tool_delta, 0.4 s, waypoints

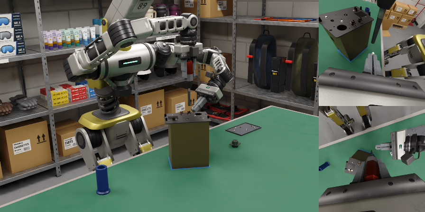R 106 336 1497, 0 100 0, 81 0 59, 33. L 132 492 1523, -67 56 -49, -59 1 81, 2. Base. Camera 1420, -1 30 95, 100 4 0

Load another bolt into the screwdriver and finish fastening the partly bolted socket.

R500500499500500500490 L508500520500504500498 B500500500
